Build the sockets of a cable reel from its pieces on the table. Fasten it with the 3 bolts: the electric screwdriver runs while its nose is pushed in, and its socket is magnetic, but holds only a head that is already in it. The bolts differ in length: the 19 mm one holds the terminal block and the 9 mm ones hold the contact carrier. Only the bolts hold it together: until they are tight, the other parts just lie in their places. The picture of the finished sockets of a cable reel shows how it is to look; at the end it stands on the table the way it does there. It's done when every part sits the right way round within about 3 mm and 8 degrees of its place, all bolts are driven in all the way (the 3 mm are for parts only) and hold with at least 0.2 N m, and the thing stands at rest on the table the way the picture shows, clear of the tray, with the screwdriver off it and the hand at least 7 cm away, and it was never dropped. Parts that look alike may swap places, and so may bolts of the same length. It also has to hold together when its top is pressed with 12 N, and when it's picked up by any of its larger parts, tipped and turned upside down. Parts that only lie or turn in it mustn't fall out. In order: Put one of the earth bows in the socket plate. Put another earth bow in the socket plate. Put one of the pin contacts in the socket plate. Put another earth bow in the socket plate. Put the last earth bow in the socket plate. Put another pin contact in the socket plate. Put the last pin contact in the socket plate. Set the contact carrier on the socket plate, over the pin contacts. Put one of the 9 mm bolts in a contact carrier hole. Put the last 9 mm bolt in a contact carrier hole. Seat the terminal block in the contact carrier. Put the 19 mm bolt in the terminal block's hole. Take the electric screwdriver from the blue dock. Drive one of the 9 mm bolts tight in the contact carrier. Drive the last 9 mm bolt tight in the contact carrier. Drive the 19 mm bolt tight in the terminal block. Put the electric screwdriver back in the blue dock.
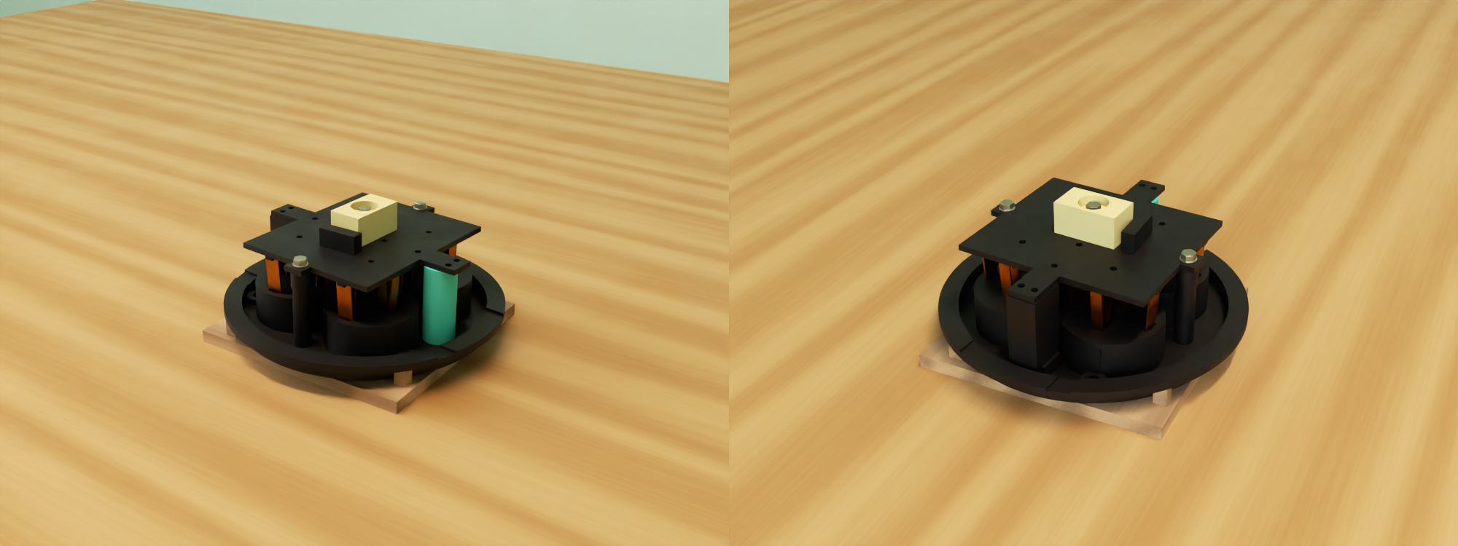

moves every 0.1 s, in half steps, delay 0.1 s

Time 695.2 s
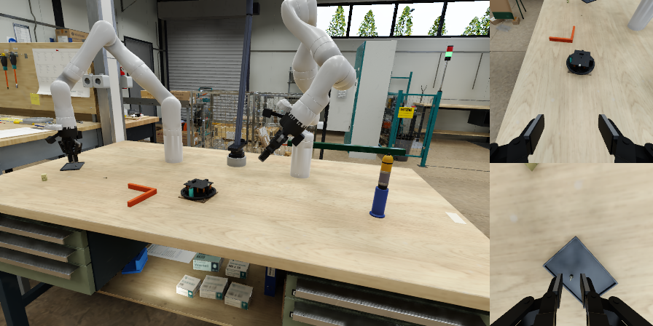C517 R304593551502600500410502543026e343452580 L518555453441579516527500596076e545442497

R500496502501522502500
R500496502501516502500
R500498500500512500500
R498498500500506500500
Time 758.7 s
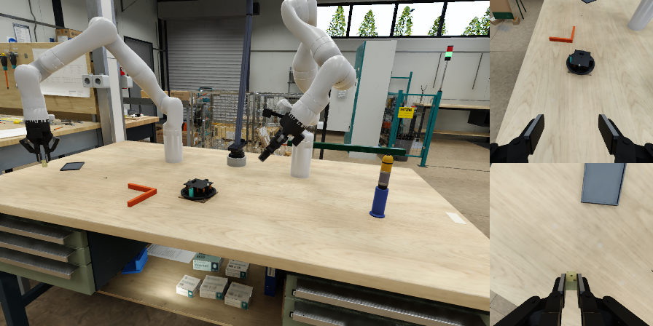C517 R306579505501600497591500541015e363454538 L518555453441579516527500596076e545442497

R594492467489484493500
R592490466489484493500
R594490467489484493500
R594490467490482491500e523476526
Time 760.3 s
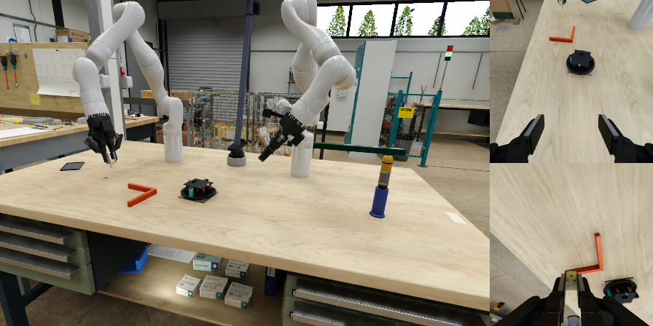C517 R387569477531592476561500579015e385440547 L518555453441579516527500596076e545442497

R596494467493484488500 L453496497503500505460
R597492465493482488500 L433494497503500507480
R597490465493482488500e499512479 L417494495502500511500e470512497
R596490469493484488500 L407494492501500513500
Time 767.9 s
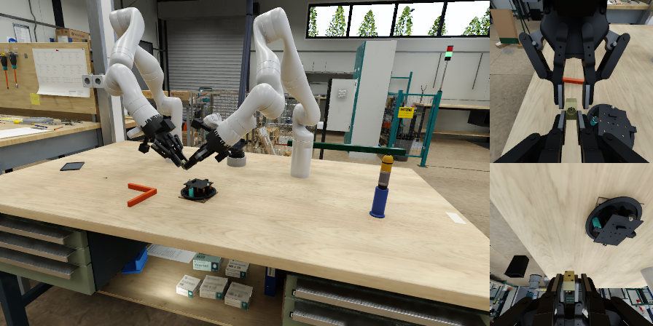C517 R452563456563576483527500596027e390450527 L458564453427565520526499597015e522456491

R494494499
R487488501
R474474504 L506494499
R465462508500496502503 L513488497
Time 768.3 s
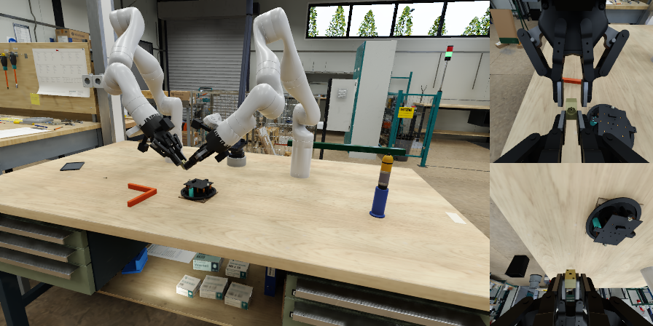C517 R450561456563576483527500596028e390449528 L458564453427565520526499596015e522456491

R453460518499486504500 L522482495498502500500
R443470525501476506500 L529482499500508498500
R446492530503468507500e477510494 L534488504499516496500
R456504529503464507500 L537494509499524494500
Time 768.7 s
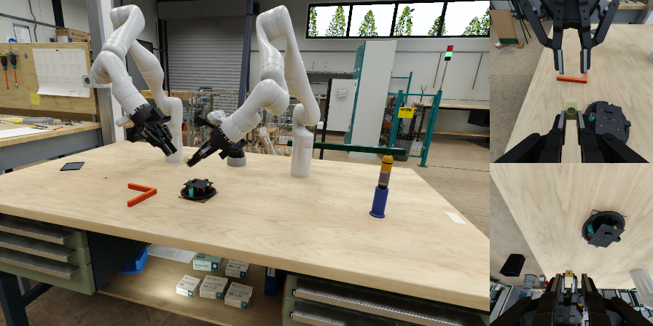C517 R441554460562578488518501598031e388446533 L462561453428566522528500596015e525454491

R464516531502462509500 L539502517497532493500
R463514526502462511500 L540504522498536491500
R463514526500462508500 L542506522496536491500e491514488
R465516527500462508500 L542506520496538491500
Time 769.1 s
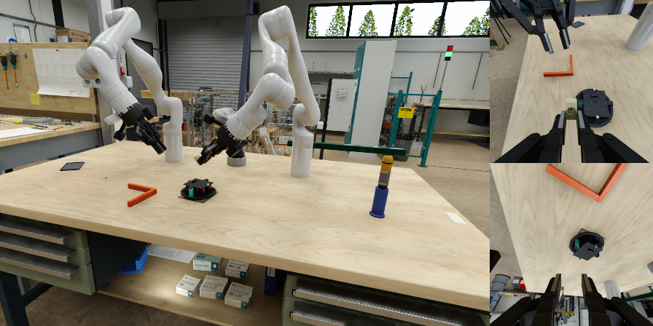C517 R432556465558581504492501600031e385449530 L471561456437570534547500588015e526455489

R463516524500462510500 L544508521496538493500
R465514525498462510500 L544506521496538493500
R465514527498462508500 L546506523494538492500
R465512527498462508500 L546506523494538492500
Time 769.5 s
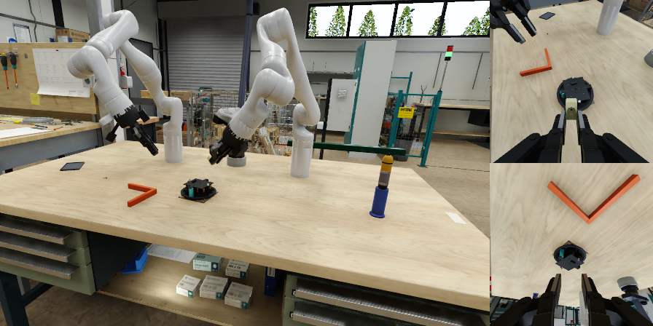C517 R425559471550585518466501594031e384453526 L480562460451574546569500573015e525457487

R465512527498462510500 L544506523493538494500
R463512526496464509500 L544506523493538494500
R463512526494464509500 L544508523491538494500
R461512526494462507500 L542506520491538494500
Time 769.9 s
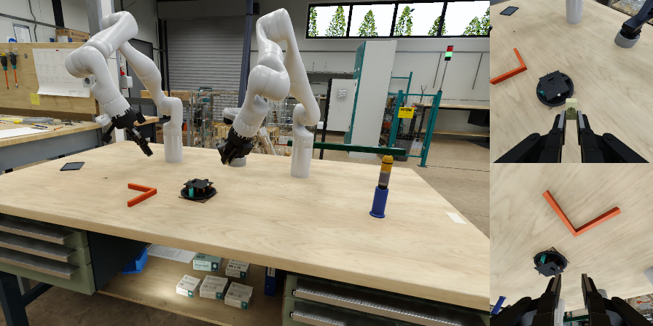C517 R417561477539588527442500582031e384454524 L490563465468579553586500552015e524457487

R463512526494462507500 L541504520491538496500
R463514528494464507500 L537502519491538496500
R463512526492464506500 L533502518491538496500
R463512526492464506500 L529502517490538498500e486490525
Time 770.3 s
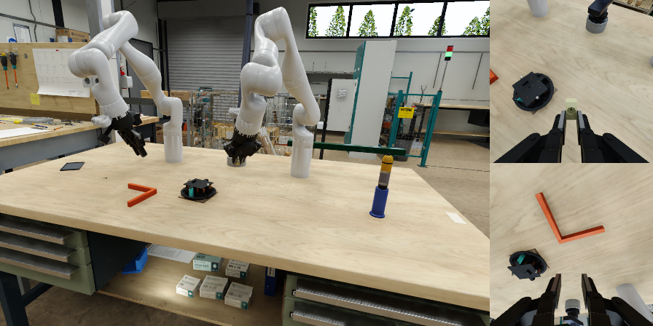C517 R409564482527591532422501563031e384453526 L498564469485583554596500527015e523455490

R465512527492462506500 L526504519490538498500
R465510527493462504500e493488519 L525504516490538498500
R461510526493464504500 L519504517492538500500
R459510525491464504500 L513504513491536502500
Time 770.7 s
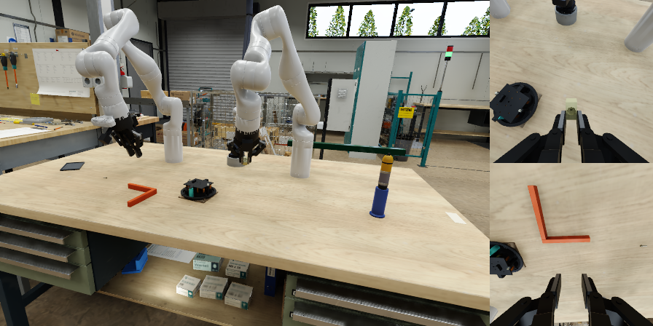C517 R402566488514593532408500540031e384451529 L504565473501587550600500499015e521453496

R463510524491464504500 L509506512489536502500
R463510524491464502500 L506504510489538502500
R465512527491464502500 L504504511489538502500
R465510525489464502500 L502504509491536502500
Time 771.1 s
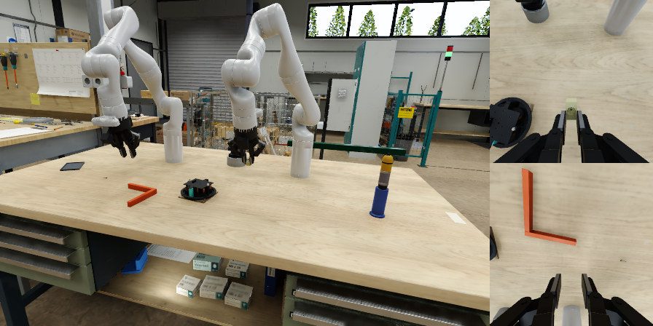C517 R394569493504596529401500514031e382447534 L507566475512590542596500473015e521450502

R465512527492462500500 L496504509491536504500
R461510526492464500500 L491504510491538504500
R461512526490464498500 L488504509491538504500
R462510524490464498500 L486504507493536504500
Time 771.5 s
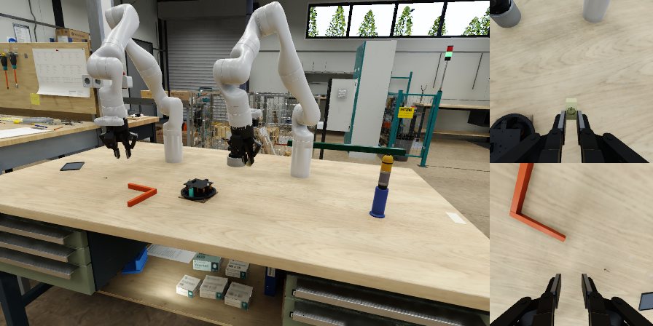C517 R386571499497597523401500487031e380444541 L506567477520593532585500448015e521447507

R463512524492464498500 L482504506492536506500
R466510521490464498500 L478504505492536506500
R464510522490464498500 L472504506492538508500
R465510527491464496500e473492543 L470504503494538507500
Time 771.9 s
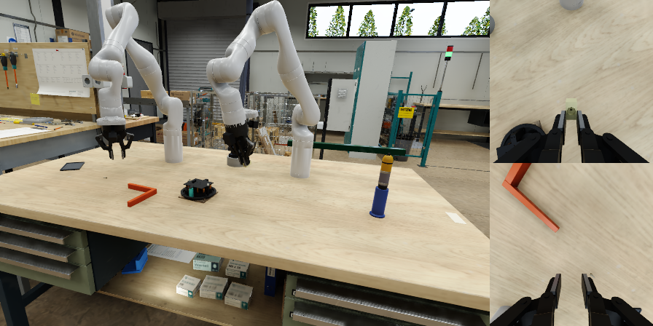C517 R378574503494599515408500462031e377441548 L503568479523595521569500427015e521445512

R467510527493464496500 L467502502494536509500
R465510527493464494500 L462504503496536509500
R465512525493462494500 L458504502496536509500
R463514524493464494500 L454504504496536507500e492500517
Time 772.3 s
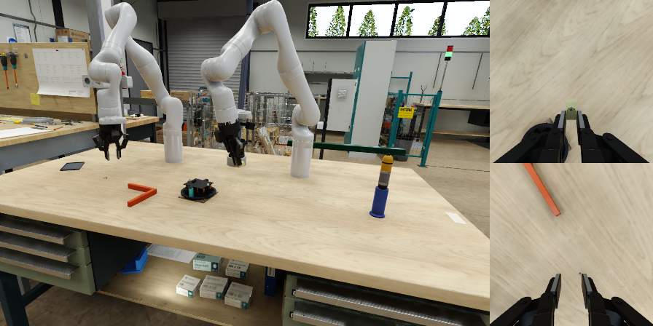C517 R371576509494599508421500438031e372440557 L496569479522597511546500411015e521444516

R466514523494464492500 L452502503496538509500
R463516524494464492500 L454502502498538510500
R468528521495468495500 L452502501498536510500
R475544517497474495500 L452504501498536510500
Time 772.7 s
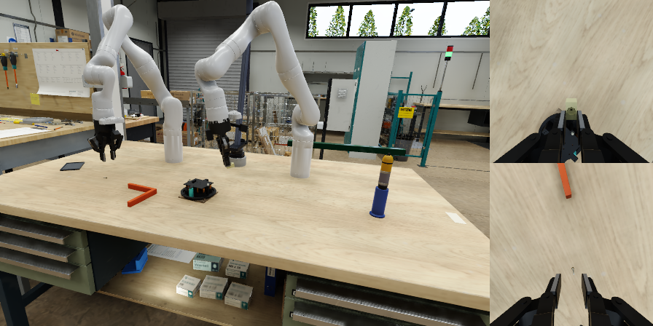C517 R363579514497600502441500420031e364441565 L486570480518598504521500402015e520444518

R485552513499484496500 L452506501500536510500
R492548508499494498500 L452504501500536510500
R499536504 L452504501502536511500
R500524500 L454504504502538511500
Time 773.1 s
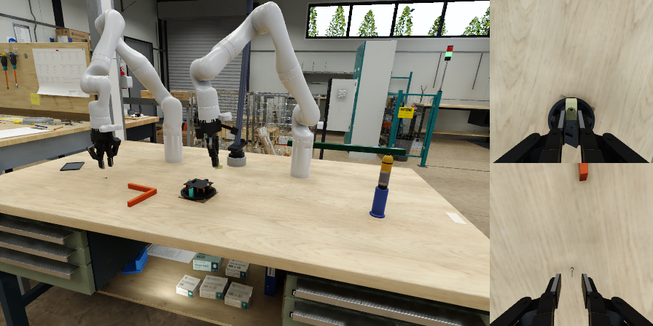C517 R360589517500600501452501413031e356446564 L476570480511599499494500400015e519444517

L454506502502536511500
R500504500 L452504501502536511500
L455508500504534509500
L460512503504530507500
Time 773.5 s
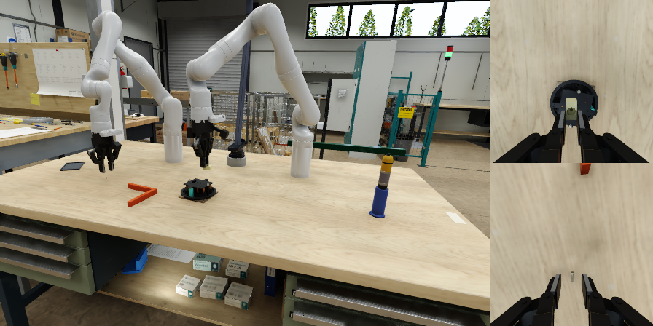C517 R360592517500600500451500413031e355447562 L466572480504600498468500405015e518446514

L473526502503522505500
L484536498501512504500
L494536499
L498522500500502502500
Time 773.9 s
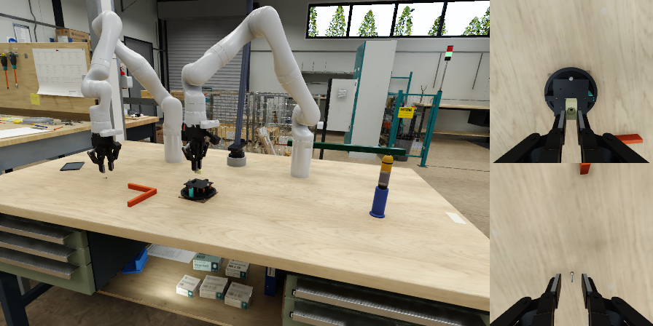C517 R360592517500600500451500413031e355447562 L460577480500600500453500412015e516449510

L500508500
L502504500
L500500500
hold
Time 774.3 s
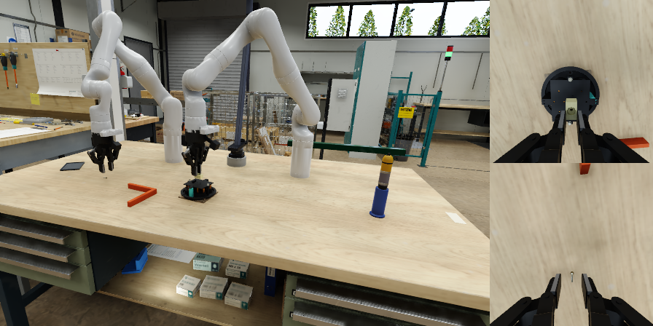C517 R360592517500600500451500413031e355447562 L460580480499600500452500412015e515450509

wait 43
L500504500
L500512502
L500520502
L497520503e485510501
L498516501
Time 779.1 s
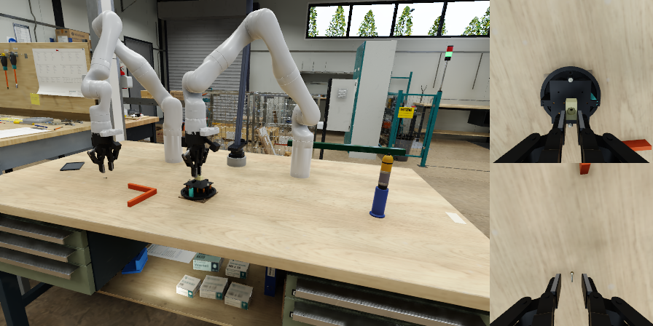C517 R360592517500600500451500413031e355447562 L460582481500600500452500412015e514451508

L498514501
L500512502
L499510504
L501508502
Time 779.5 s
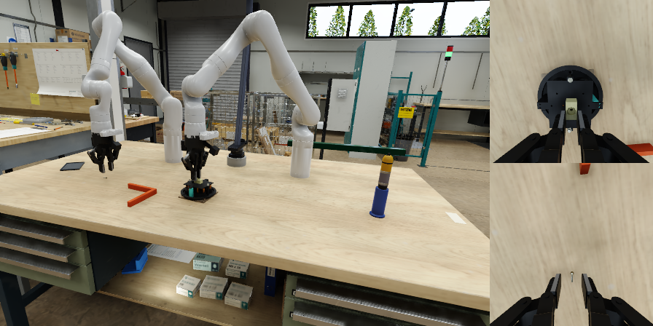C517 R360592517500600500451500413031e355447562 L459585481500600500452500412015e512452508

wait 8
L501506502
L501500502
L501498502
hold
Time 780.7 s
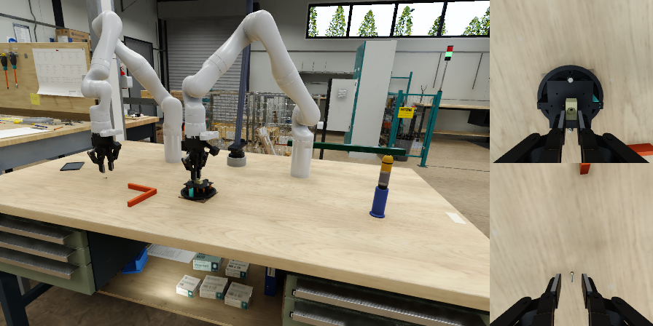C517 R360592517500600500451500413031e355447562 L460585481499600500452500412015e512452508

L498500500
L498504500
hold
L500504500
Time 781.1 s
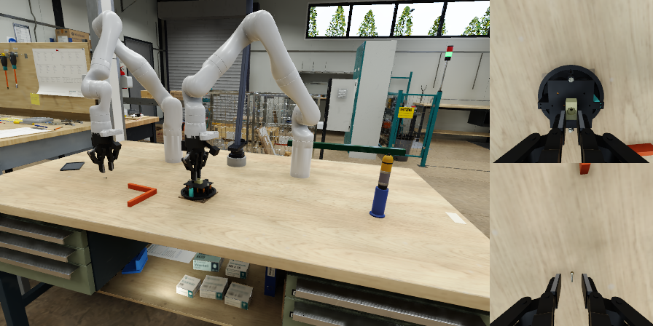C517 R360592517500600500451500413031e355447562 L459585481499600500452500412015e512452508

hold
L502502500
hold
hold
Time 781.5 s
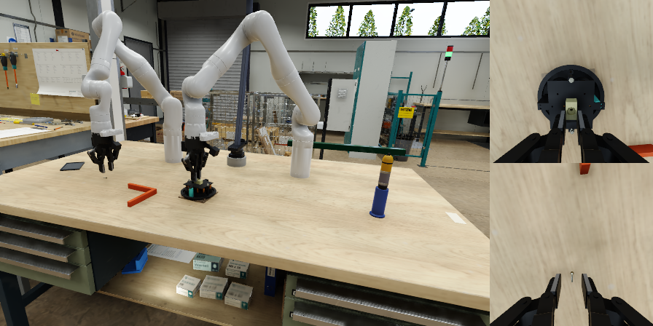C517 R360592517500600500451500413031e355447562 L459585481499600500452500412015e512453508

hold
hold
hold
hold
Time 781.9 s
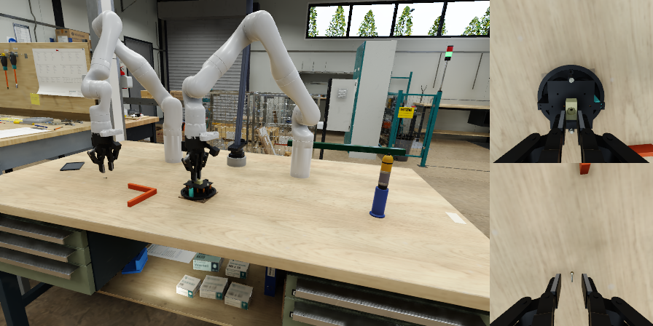C517 R360592517500600500451500413031e355447562 L459585481499600500452500412015e512452508

hold
hold
hold
hold
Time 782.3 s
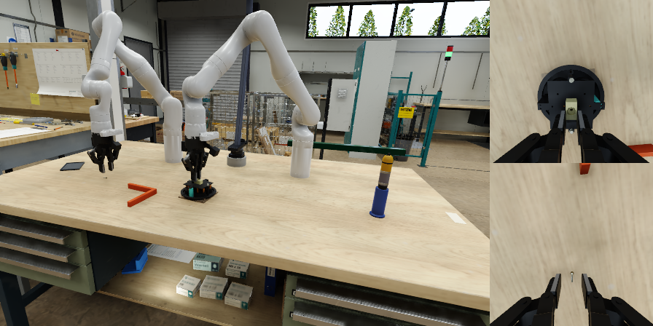C517 R360592517500600500451500413031e355447562 L459585481499600500452500412015e512452508

hold
hold
hold
hold
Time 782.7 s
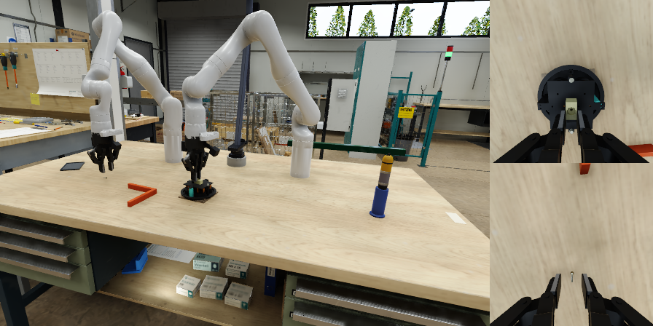C517 R360592517500600500451500413031e355447562 L459585481499600500452500412015e512452508

hold
hold
hold
hold
hold
hold
hold
hold
hold
hold
hold
hold
hold
hold
hold
hold
hold
hold
hold
hold
hold
hold
hold
hold
hold
hold
hold
hold
hold
hold
hold
hold
hold
hold
hold
hold
hold
hold
hold
hold
hold
hold
hold
hold
hold
hold
hold
hold
hold
hold
hold
hold
hold
hold
hold
hold
L500502500
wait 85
R500500500500500500485 L500502500500500500515
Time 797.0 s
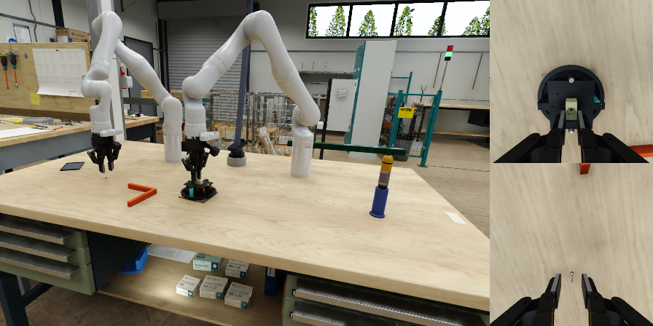C517 R360592517500600500451500413031e355447562 L460585481500600500452500412015e512453508

R500504500 L500502500500500500509
R500510500
R500518500 L496494499500500500500
R500524498 L496486499
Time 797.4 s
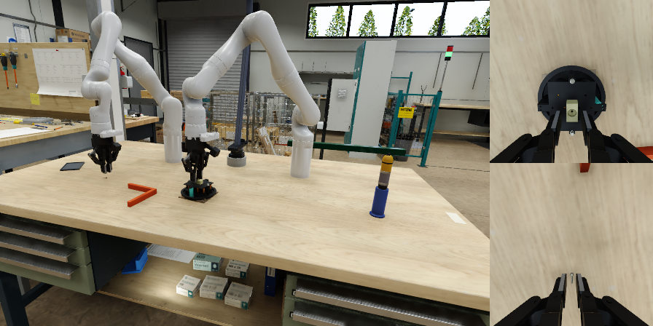C517 R359593517500600500451500413016e355448561 L460586481500600500452500412023e511453508

R500526498 L498474500
R500524500 L500462500
R500518500 L499458498
R500514500 L498462500
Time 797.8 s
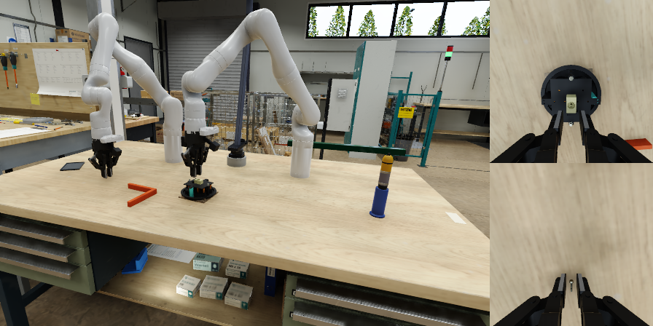C517 R359598516500600500451500413016e353451557 L460580481500600500452500412024e514451509

R500508500 L500472500
L501482502
L500492500
hold
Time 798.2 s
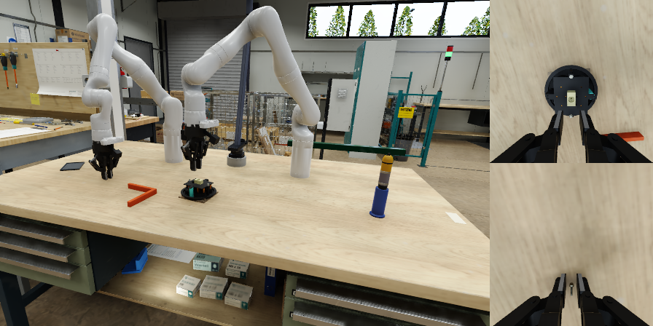C517 R359600516500600500451500413016e353452555 L460575481500600500452500412024e516448511

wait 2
R500500498500498500500
hold
R500500500
hold
